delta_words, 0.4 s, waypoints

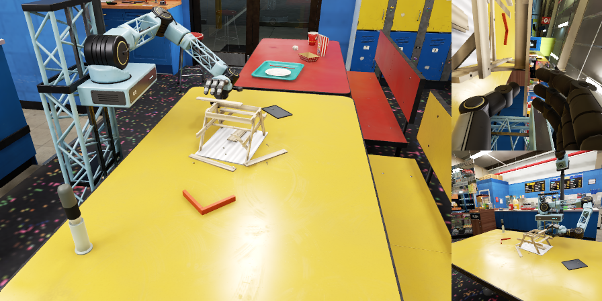R -61 564 1489, -27 0 -96, 0 -100 0, 23, tips 0 -24 176, 30 23 178, 0 22 178, -30 22 179. Base. Camera 729, 0 49 87, 100 1 0

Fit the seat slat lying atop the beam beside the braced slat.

R left 7 up 1 near 27 close 1t500500500i500500500m500500500r500500500 B500500500
